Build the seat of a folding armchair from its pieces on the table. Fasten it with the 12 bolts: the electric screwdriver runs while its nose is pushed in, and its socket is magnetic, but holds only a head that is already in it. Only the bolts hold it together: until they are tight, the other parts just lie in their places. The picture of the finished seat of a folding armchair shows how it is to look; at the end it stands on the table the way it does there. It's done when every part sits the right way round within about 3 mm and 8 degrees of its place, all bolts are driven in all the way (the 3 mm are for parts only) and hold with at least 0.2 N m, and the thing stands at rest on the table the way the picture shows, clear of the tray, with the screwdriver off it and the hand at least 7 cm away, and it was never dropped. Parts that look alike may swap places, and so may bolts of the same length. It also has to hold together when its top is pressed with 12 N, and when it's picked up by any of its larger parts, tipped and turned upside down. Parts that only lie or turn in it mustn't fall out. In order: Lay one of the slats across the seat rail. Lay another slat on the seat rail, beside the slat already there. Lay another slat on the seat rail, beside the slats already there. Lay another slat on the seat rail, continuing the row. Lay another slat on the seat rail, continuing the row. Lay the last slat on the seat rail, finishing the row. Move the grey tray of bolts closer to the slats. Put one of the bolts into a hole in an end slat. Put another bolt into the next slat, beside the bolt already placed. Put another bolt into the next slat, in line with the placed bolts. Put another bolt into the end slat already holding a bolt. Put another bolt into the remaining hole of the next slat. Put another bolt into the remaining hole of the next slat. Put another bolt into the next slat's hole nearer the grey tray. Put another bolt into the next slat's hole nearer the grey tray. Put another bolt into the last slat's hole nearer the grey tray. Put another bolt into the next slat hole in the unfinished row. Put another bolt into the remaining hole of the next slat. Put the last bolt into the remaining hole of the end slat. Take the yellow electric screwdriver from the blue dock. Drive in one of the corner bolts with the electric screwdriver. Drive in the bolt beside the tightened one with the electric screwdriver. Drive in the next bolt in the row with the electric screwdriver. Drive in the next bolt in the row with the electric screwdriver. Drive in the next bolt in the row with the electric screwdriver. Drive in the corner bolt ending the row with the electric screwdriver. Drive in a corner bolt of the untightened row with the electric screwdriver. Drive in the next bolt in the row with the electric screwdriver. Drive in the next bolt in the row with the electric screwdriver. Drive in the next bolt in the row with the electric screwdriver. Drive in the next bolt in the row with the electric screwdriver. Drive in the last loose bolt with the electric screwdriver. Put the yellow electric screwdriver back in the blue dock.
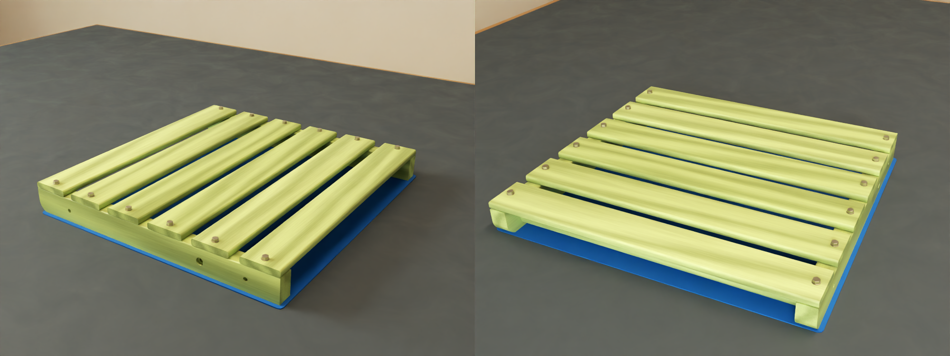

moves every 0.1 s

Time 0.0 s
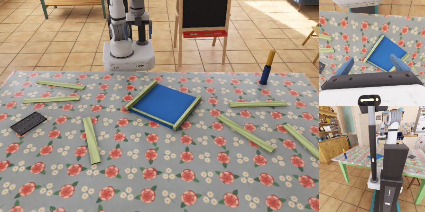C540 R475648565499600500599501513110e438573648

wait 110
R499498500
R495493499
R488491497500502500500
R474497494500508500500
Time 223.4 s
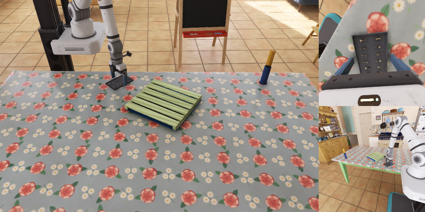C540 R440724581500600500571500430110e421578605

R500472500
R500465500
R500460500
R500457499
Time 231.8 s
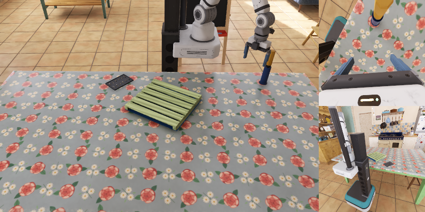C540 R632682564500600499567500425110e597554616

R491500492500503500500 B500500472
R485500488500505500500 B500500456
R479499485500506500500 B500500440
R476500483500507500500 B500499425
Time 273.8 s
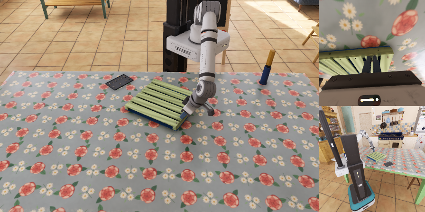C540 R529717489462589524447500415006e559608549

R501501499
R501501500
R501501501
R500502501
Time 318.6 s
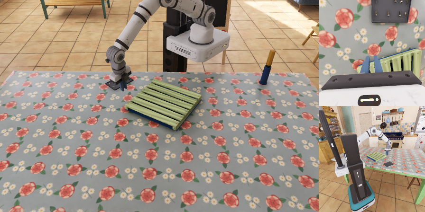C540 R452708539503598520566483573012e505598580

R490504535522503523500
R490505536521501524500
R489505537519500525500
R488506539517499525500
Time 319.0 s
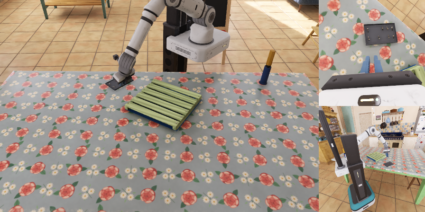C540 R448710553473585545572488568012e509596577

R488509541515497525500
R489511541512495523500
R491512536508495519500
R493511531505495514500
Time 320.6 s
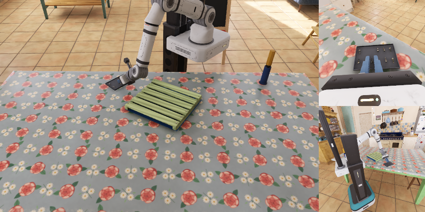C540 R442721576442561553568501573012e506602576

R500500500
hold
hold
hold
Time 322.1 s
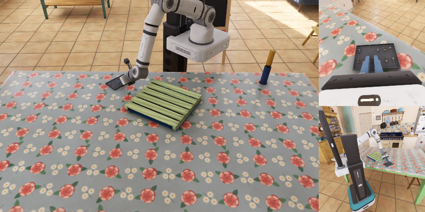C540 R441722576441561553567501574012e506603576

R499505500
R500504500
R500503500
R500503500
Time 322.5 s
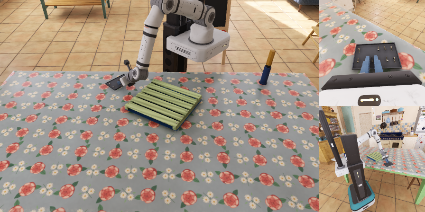C540 R441724576441561553567500575012e506605575

R500503500
R500502500
R500502500
R500503500
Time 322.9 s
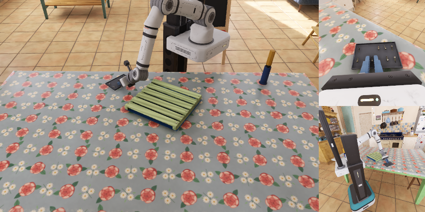C540 R441724576441561553567500575012e505606575

R500500500
hold
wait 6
R501500500500500500488
hold
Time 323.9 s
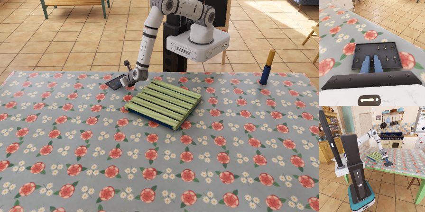C540 R441724576441561553567500575012e505606575

hold
hold
hold
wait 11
R500496500
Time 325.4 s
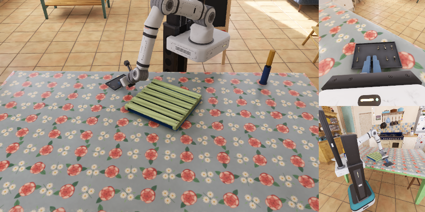C540 R441724576441561553567500575006e505606575

R500490500
R501482497499502497500
R503476493498504493500
R507473483496506488500
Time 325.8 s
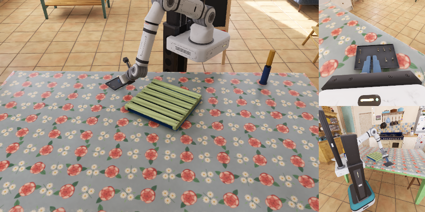C540 R442720575443563553568499573006e507600577

R512474474493507482500
R516478467490506477500
R517484466486504474500
R517488467483502474500
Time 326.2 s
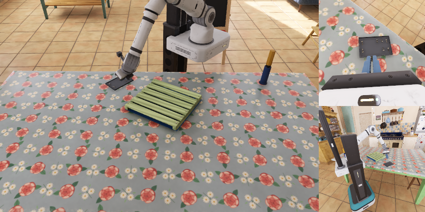C540 R448709563470582548572486568006e510593580

R517491468481500474500
R517493468479499475500
R516495469478498476500
R516497468476496478500
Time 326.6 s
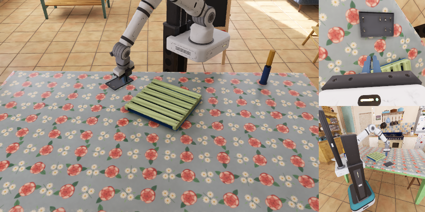C540 R455706551501597524565481574006e507590585

R516498467475495480500
R517500467474495482500
R517502469475495484500
R515505473478496487500
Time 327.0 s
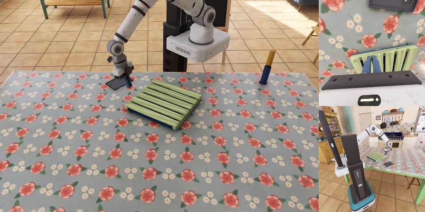C540 R462706538526596492556492583006e503592588

R512507478483497491500
R509509484489499494500
R506510490495499497500
R503508495
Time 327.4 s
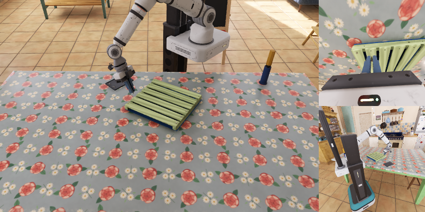C540 R465709531535591477553501585006e500595588

R501507498
R501505499500500499500
R500504500
R500503500
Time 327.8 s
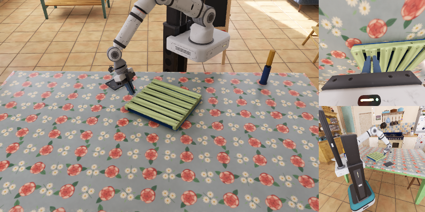C540 R466711530537590477552501585006e500597587

R500502500
R500502500501500500500
R500501500
hold
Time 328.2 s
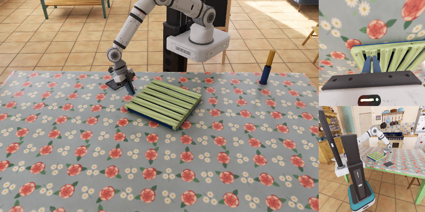C540 R466712530537590477553500585006e499598587

hold
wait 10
R500502500
R500505500
R500506500
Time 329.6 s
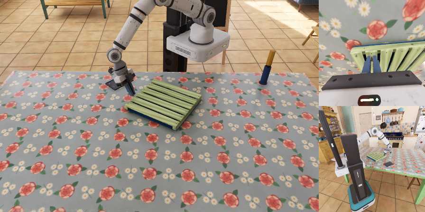C540 R466713530537590478552500585006e499599586

R500506500
R500504500
R500503500
R499502500
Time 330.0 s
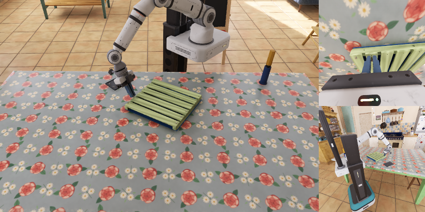C540 R466715530537590478552500585006e499600586

R499502500
R500502500
R500502500
R501502499
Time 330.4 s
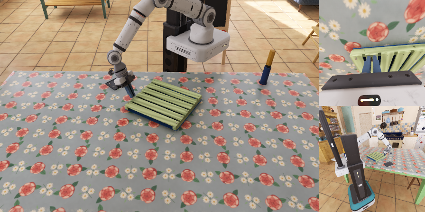C540 R465716530537590477552500585006e498601586

R500502499
hold
R500500500
hold
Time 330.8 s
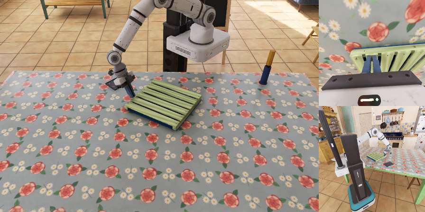C540 R465716530537590478552500585006e498601586

hold
hold
hold
hold
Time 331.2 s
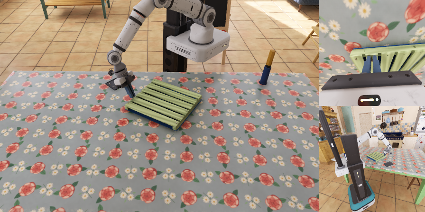C540 R465716530537590478552500585006e498601586

hold
R501500500
R501501501
R499501501
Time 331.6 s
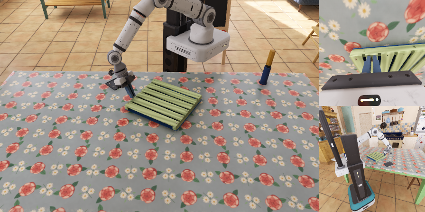C540 R465716530537590477552500585006e498601586

hold
R499500499
R500500498
R501500498
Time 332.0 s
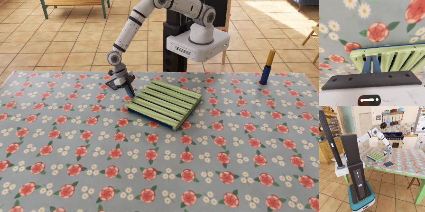C540 R465716530537590478552500585006e498601586

R502500499
R502500500
R501500500
R500501500
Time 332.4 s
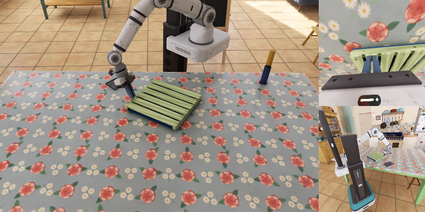C540 R465716530536590478553500585006e498601586

hold
hold
hold
hold
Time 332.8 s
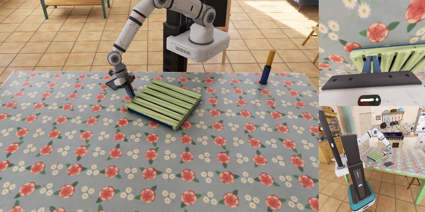C540 R465717530537590478552500585006e498601586

hold
hold
hold
hold
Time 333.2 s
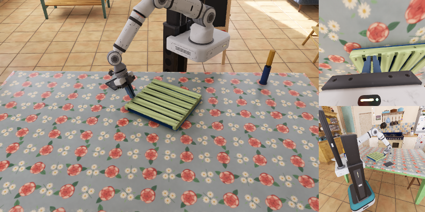C540 R465717530537590478552500585006e498601586

hold
hold
hold
hold
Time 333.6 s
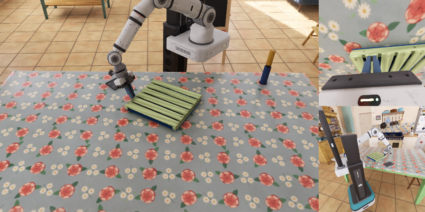C540 R465717530537590478552500585006e498601586

hold
hold
hold
R500501500
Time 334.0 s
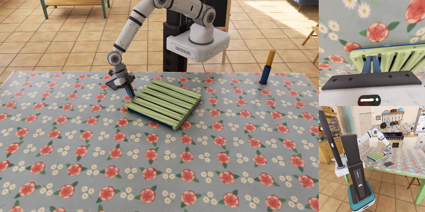C540 R465717530537590478552500585006e498601586

R500502500500500500514
R500502500500500500506
hold
hold
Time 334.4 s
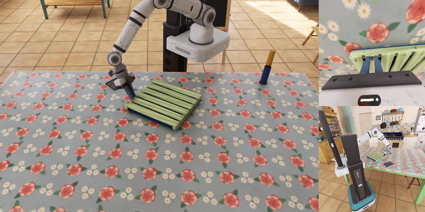C540 R465717530537590478552500585012e498602585

hold
R500495500
R500490500
R499483502502501501500
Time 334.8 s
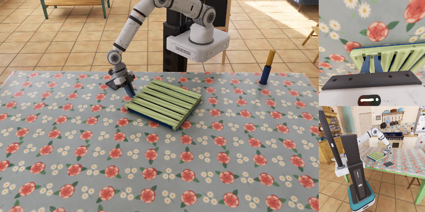C540 R465715530537590478553500585012e498600586

R497479506506501504500
R491480518514502508500
R485487532521504511500
R482494539525506514500
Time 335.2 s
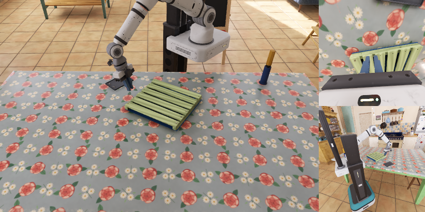C540 R461708539525597496557489581012e502594587

R483498539525506516500
R484501537525505518500
R484502536524505520500
R483503537523504522500
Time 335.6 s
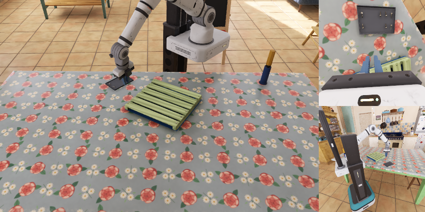C540 R455708552504597523566480573012e506591585

R484504537522503523500
R484506538520502524500
R483508539518500525500
R482509541515498525500
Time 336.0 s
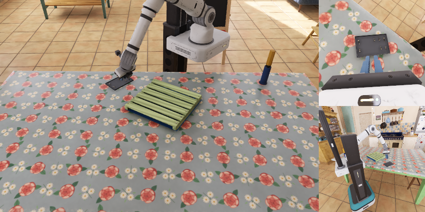C540 R447710569470582550574487566012e508592582

R481511542513497524500
R483512539509497521500
R485512532506497516500
R489511524503498511500
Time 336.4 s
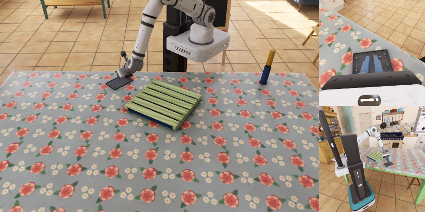C540 R441714581450567556574498568012e505596581

R492510518502499507500
R494509513501499504500
R497508509501500502500
R499507505
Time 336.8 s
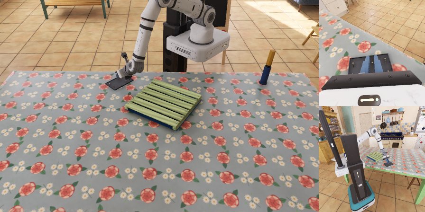C540 R438718587445562556573502568012e502599582

R499506502
R499504501
R500503501
R500502500501500499500
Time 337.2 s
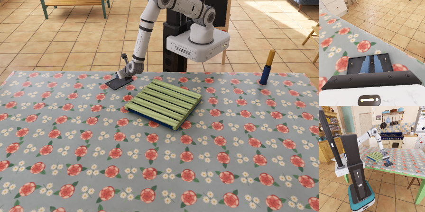C540 R438720588445562557573502568012e502601582

R500502499
R500502499
hold
R500500500
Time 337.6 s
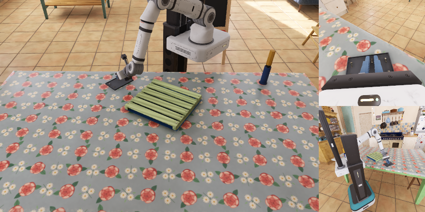C540 R438721588446562557573501568012e501602581

hold
hold
hold
hold
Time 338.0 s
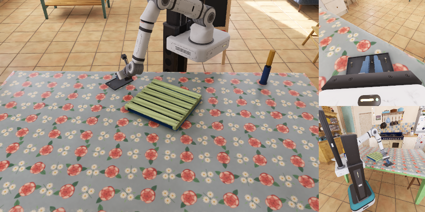C540 R438721588446562557573501568012e501602581

hold
hold
hold
hold
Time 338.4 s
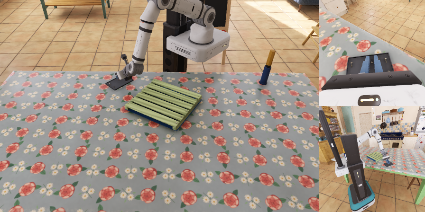C540 R438721588446562557573501568012e501602582

hold
hold
R500502500
R500504500501500500500
